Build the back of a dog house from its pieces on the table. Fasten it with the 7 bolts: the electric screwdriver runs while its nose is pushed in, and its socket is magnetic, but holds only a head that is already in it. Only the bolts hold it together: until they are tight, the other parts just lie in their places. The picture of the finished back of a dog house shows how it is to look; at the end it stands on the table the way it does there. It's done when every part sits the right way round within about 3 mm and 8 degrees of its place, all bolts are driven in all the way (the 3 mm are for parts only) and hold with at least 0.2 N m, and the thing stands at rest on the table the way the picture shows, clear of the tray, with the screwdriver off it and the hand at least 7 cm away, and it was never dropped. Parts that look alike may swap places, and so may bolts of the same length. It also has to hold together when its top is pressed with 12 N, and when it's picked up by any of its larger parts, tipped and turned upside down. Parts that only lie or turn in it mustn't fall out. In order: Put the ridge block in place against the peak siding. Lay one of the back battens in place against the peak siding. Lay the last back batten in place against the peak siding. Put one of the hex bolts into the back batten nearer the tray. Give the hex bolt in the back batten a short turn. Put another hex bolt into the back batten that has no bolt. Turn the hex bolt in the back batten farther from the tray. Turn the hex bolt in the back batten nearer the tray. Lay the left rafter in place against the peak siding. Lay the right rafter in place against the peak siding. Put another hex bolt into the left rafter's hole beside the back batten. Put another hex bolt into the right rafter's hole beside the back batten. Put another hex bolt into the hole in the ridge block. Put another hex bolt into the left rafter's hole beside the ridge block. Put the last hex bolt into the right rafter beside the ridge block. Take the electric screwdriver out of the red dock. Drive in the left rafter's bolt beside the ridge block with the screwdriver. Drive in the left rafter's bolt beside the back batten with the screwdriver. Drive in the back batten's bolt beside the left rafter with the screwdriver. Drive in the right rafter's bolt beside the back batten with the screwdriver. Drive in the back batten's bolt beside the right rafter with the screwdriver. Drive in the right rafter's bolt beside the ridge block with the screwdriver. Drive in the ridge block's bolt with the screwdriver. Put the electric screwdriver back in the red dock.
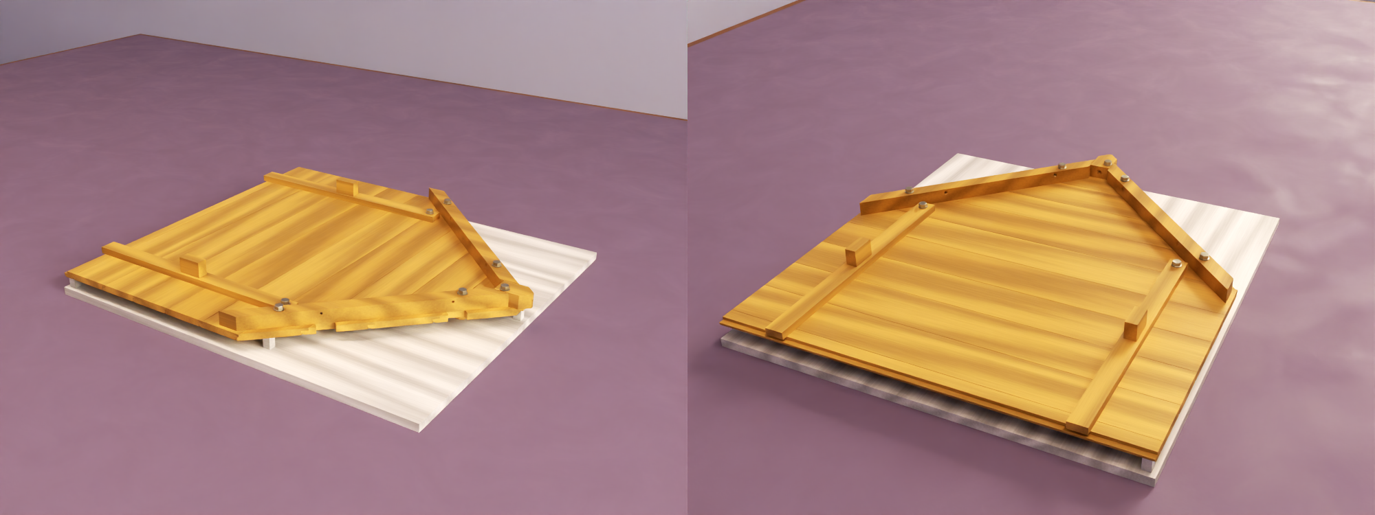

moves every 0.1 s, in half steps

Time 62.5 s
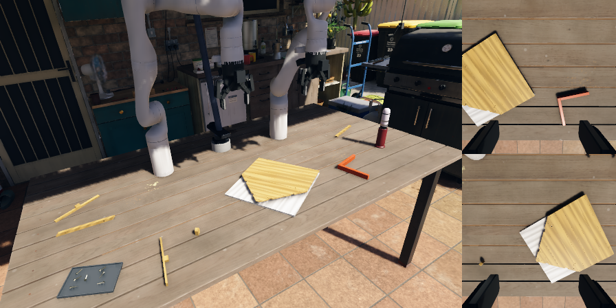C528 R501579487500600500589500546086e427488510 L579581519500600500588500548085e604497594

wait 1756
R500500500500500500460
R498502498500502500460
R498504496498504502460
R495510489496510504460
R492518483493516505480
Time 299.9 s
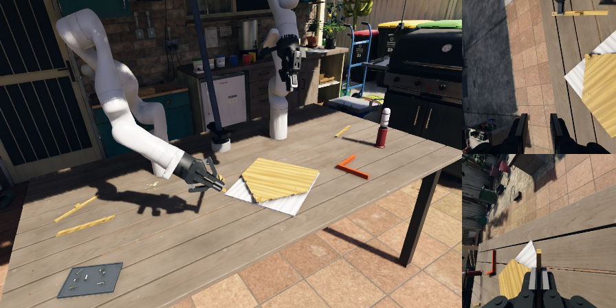C528 R486624426580559493441576472004e395508463 L547560471498579438471559576026e556486599

R510488505 L467506454491474527500
R506494503 L469508454493476529500
R504498500 L473510455495478530500
R502498500 L472514457495478530500
L470518459497478532500e458512463
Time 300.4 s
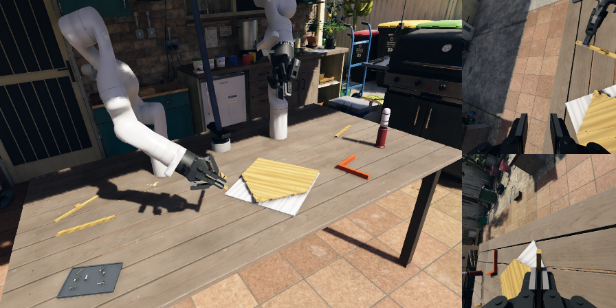C528 R487623426580559493441576472004e397506464 L539563460493575434443552564026e540489590

L472522459499478532500
L474522459501480532500
L474526463503482532500
L473530467504482535500
L471536471504484535500
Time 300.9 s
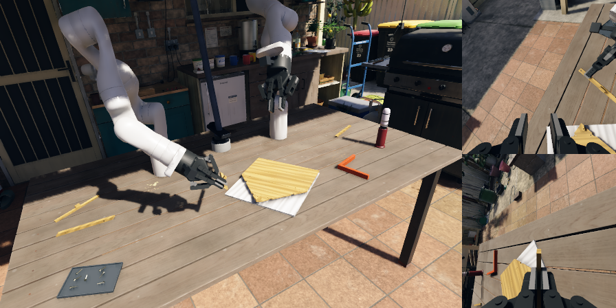C528 R487623426580559493441576472004e397506464 L531571449483573433417526550027e532492578

L473538473507484533500
L472544477511486533500
L470546481513486534500
L470548483513486534500e491520453
L465550486515488534500
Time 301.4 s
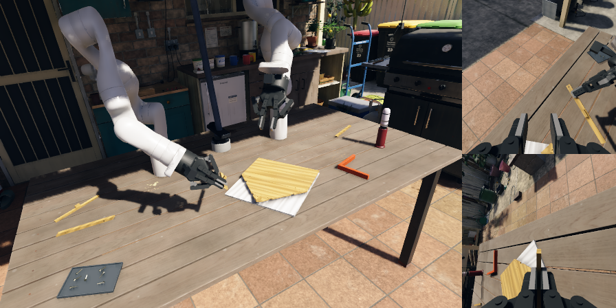C528 R487622426580559493441576472004e397506464 L524582443471572437408498539026e530497565

L465556492519490532500
L460556498519492530500
L456560501521492530500
L453562503523492529500
L449566505527494527500e488536444
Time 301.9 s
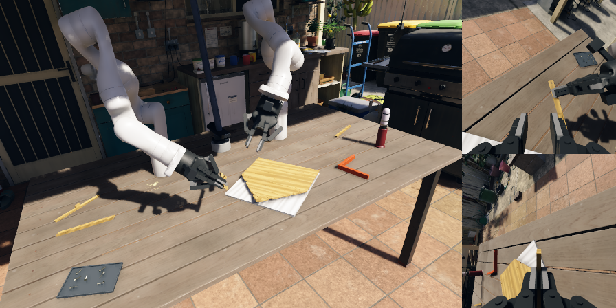C528 R487623426580559493441576472004e397506464 L513597442456573448410466527026e528504552

L445566508527494525500
L442568512530496523500
L440562514528496521500
L446556512525498515500
L455544509519500512500e484536466
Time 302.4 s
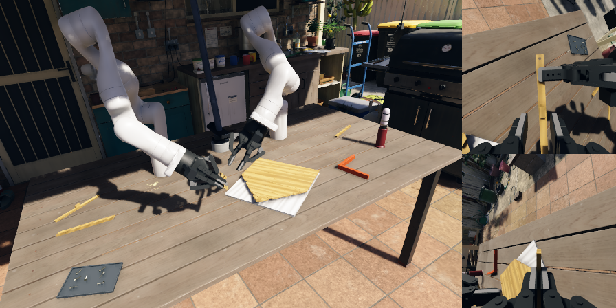C528 R487623426580559493441576472004e397506464 L497614445444575465418444511027e525515538

L468532503513500507500
L474526497
L479520494502500502500
L483520494
L489516493
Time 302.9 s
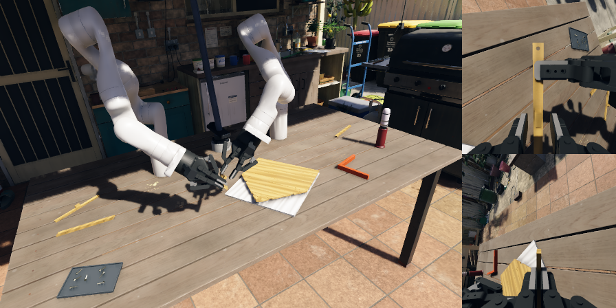C528 R487623426580559493441576472004e397506464 L490622444441575470420440507026e522520533

L490510495
L494508497
hold
hold
hold
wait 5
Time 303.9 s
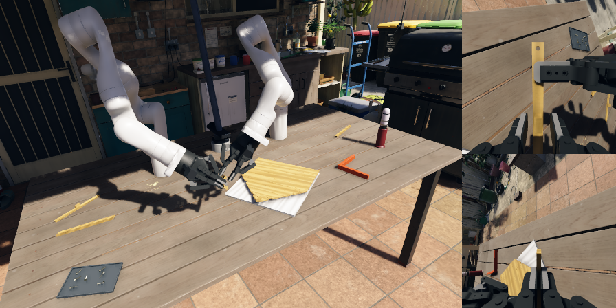C528 R487623426580559493441576472004e397506464 L489623444441575470420440507026e521522532

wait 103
L500502500
hold
L500504502500500498473
hold
hold
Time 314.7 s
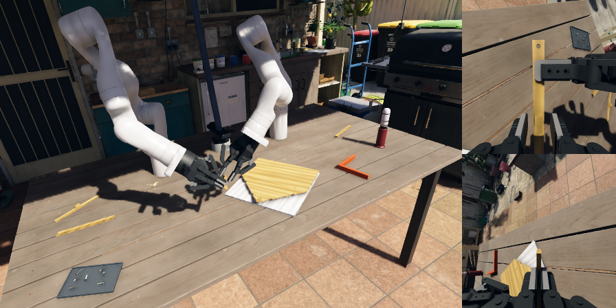C528 R487623426580559493441576472004e397506464 L489624444441575470420440507026e521522533

hold
hold
hold
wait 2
R500500500500500500514
R500500500500500500513
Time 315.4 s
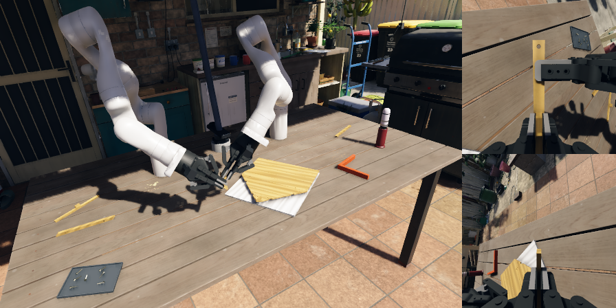C528 R487622426580559493441576472004e397506464 L489624444441575470420440507007e521522533

hold
hold
hold
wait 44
R498498500
R494496501
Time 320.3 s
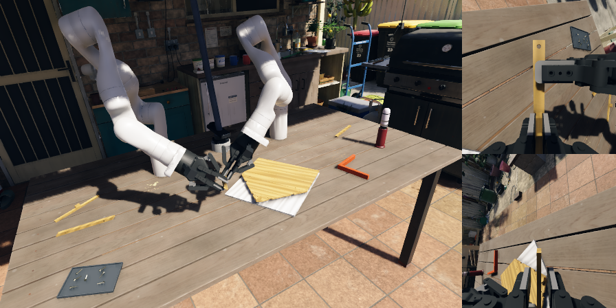C528 R487622426580559493442576472019e397506464 L489624444441575470420440507007e521522533

R484488502
R472478503
R461474504 L500500502
R457480505502502502500 L502502504
R455490509504504504500 L508504517500504496500
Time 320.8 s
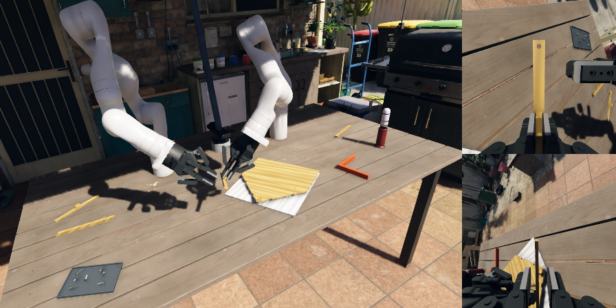C528 R478617427580560493440576473019e395502472 L490624445442575470420441507007e521521533

R447500510505508509500 L516510534501510488500
R430512515507512513500 L526516555504514482500
R415518521508514515500 L534524574505516476500
R403522524510514517500 L543528587505520472500e480478538
R399524525510516517500 L542528593507522471500
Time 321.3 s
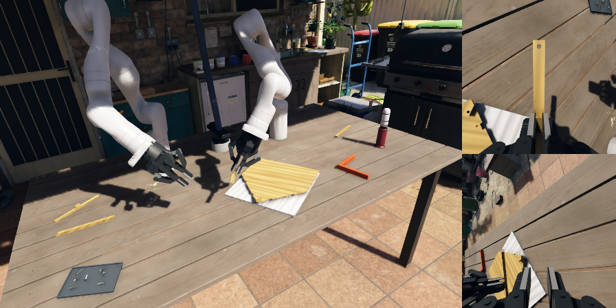C528 R456621433570570488429569486019e394497483 L498630463453586480412457519007e519516540

R397524525510516519505 L546528595507522471500
R397522527512516519500 L546530593507522471500e475482542
R397522525512516519500 L546532595507524469500
R399524527512516519500 L546528593507524469500
R399522527510516519500 L546528593507522469500
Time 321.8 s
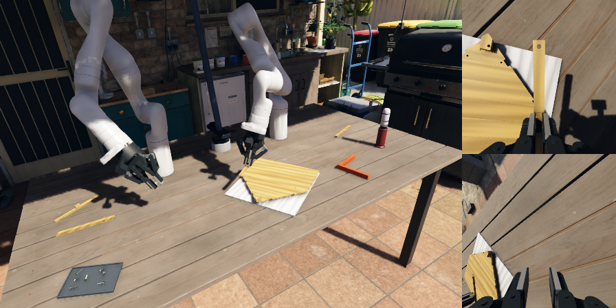C528 R427627440556582486418557504024e394493492 L511638488475597493409479536007e513511551

R397522525510516521500 L546528595505522468500e467490549
R397522525512516521500 L545528591505522470500
R397520525512516519500 L542524581505520472500
R397520525512516519500 L533524564504516478500
R395520525512516521500 L521526545504510484500
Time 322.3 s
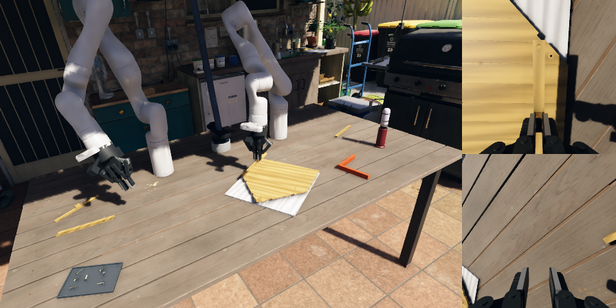C528 R399632447539591487411541522024e393492496 L522644509497600499414498551007e507508562

R395522523512516521500 L513528526503504490500e474516501
R395522523510516519500 L505530513
R395522525510518519500 L500528502
R395522525512518521500 L500522498
R395522523512516519500 L500516500
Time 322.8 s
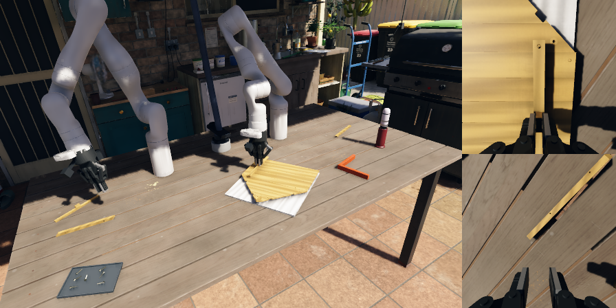C528 R374637454522597490411524538024e390493493 L523651511500600500414500552007e503512560

R395522523512516519500 L500510502
R395522525512516519500
R399522525510516519500
R407520522508514519500 L500500500
R425516520508512515500
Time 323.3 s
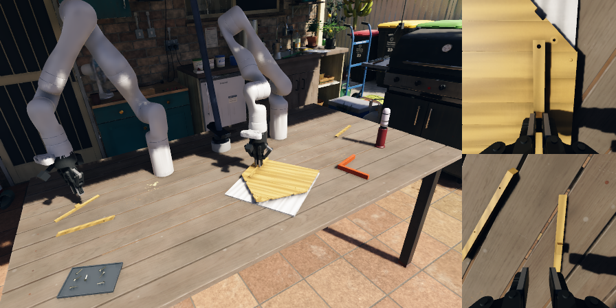C528 R344643461504600498416505553024e384498486 L523652511500600500414500552007e503513559

R446510512507508511500
R471506507503504506500
R488504503502502504500
hold
hold
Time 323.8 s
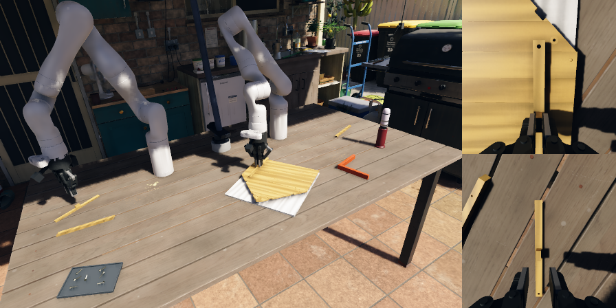C528 R339644463500600500417500556024e382500483 L523652511500600500414500552007e503513559

hold
hold
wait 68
L500502500500502498500
L500504500
L500504500
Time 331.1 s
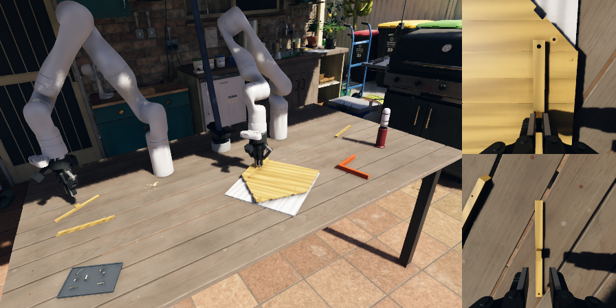C528 R339644463500600500417500556024e383499483 L523653511501600500415501552007e502513559

L500504500
L500504500
hold
hold
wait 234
L500500500500500500514
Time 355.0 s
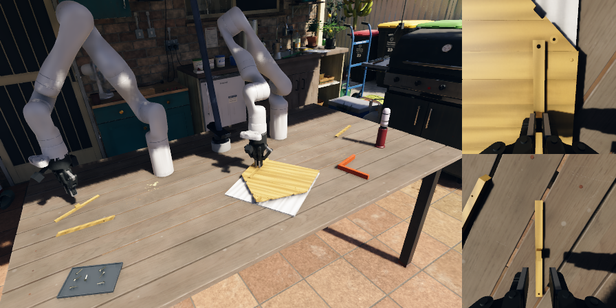C528 R339644463500600500417500556024e383499483 L522653511500600500415500552007e503513558

L500500500500500500513
hold
hold
hold
L500496500
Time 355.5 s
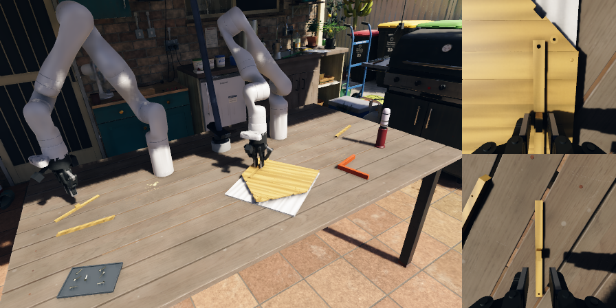C528 R339644463500600500417500556024e383499483 L522653511500600500415500552020e503513558

R500502500498500502500 L500490500
R500506500491500507500 L500474500
R500508500485500510500 L504462500500498500500
R500510502481500512500 L510466499500494502500
R502512500476500514500 L518480502502492502500
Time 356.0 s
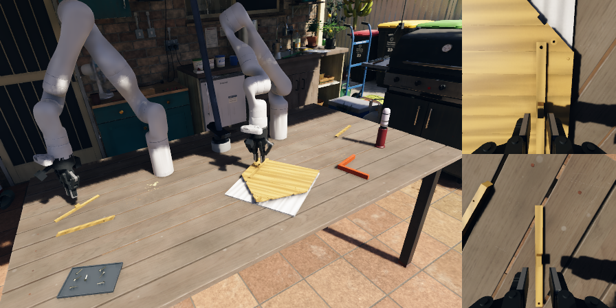C528 R338646463493599491417500556024e381498488 L523647511500600500414500551020e505509562

R502512502478500514500 L526490503502488502500e506496497
R500512502483500512500 L530494503502486502500
R500512502487500511500 L534500504502484502500
R502514504489500507500 L536500502502482502500
R500514504489500507500 L542500504504480504500
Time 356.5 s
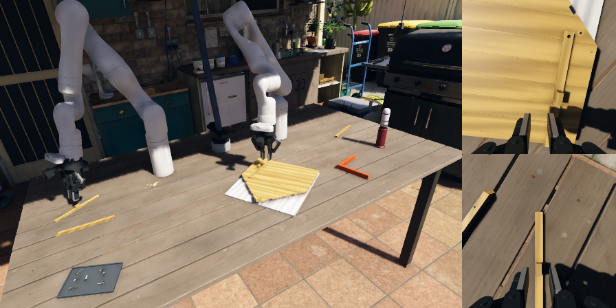C528 R339649463484596477417500556024e370498502 L532645512498600501408497539020e509509560

R498518502489500505500 L557498508504474504500
R500520500492500503500 L575498510505466507500
R500516498 L581498513505462509500e545500459
R500512498 L583500515505462507500
L578502520505462507500
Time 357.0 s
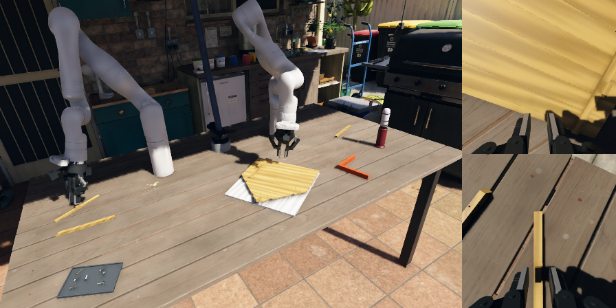C528 R338653463481594472417500556024e357503511 L550645515491600504401491509020e519508551

R502504500 L578502520505462507506
L578500520505462507500
L578500524505462507500e555508460
L578500526505462507500
L577498528505462507500
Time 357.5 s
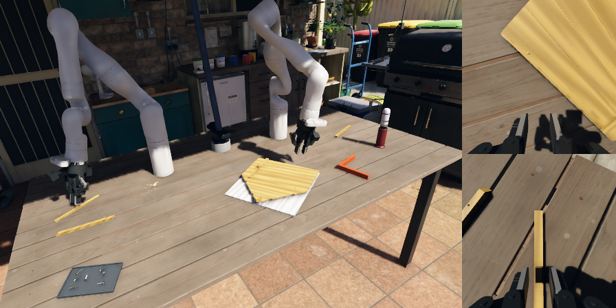C528 R339654463481594472417500556024e356504511 L571645522483599504405485473026e535509540

L575498532505462507500e564512467
L575498534505462507500
L573500536505462507500
L572498538505462507500e571518471
L570498542505462507500
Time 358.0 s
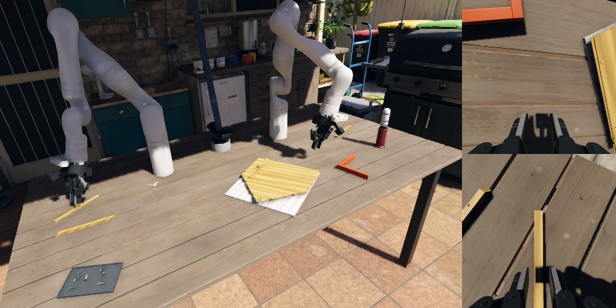C528 R339654463481594472417500556024e356504511 L589645530477597501420481443026e553513532

L570498542505462507500
L570500546505462507500
L567498547505462507500e582522487
L563498551505462509500
L561500553505462509500
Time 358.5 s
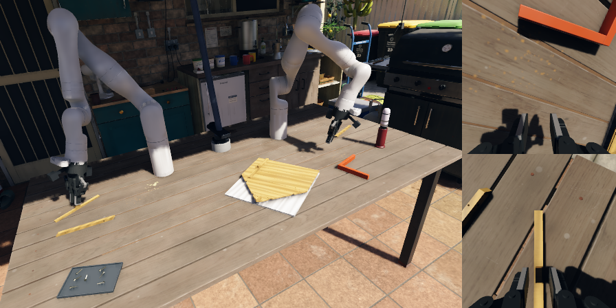C528 R339654463481594472417500556024e356504511 L607644542471596496446480418026e575518529

L561500555505462507500e584524501
L558500557505462507500
L558500558505462507500
L556500560505462507500e585526517
L552500562505462507500
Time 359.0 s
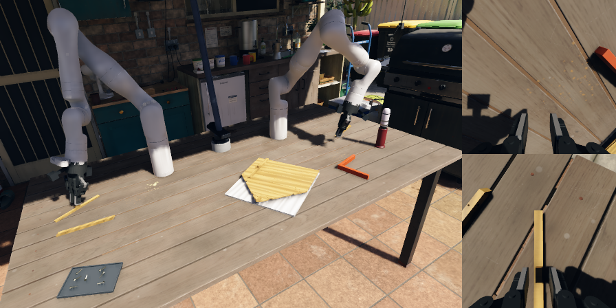C528 R339654463481594471417500556024e356504511 L625644559467594489484483403026e598524532

L550500564505462507500
L549500566503462506500e581528533
L547500565503462506500
L545500567505462507500
L543500569505464507500
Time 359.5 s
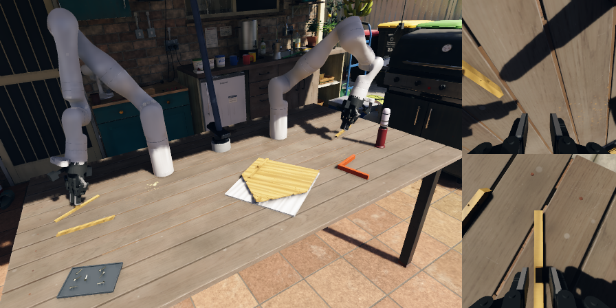C528 R339654463481594471417500556024e356504511 L636644574466592482516486402026e619531541

L541502573505462507500e571530550
L539502572505462507500
L537500572505462507500
L536498574503462506500
L534498574503462506500e556530562
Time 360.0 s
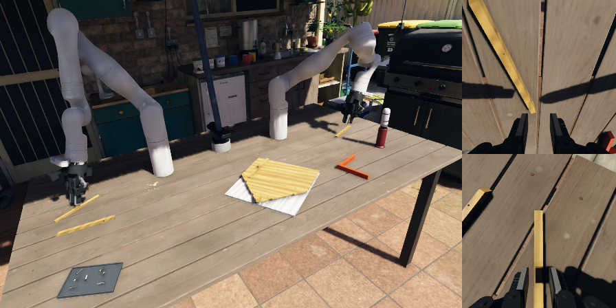C528 R339654463481594471417500556024e356504511 L648643596468591474553494416026e636538556

L531498570505466507500
L522500557504472504500
L515500544502478504500
L509500525502486502500
L505500511
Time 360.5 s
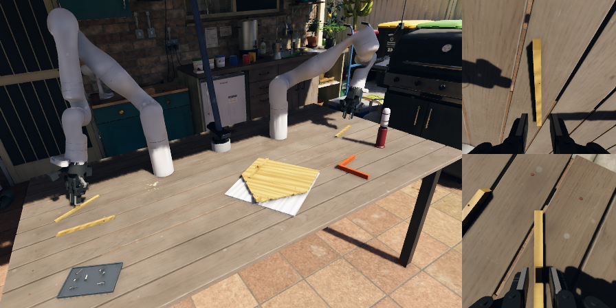C528 R339654463481594471417500556024e356504511 L654643609471590469572499431026e645543568

L504500504
L502500502
L500500500500500500500
hold
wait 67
R500502500
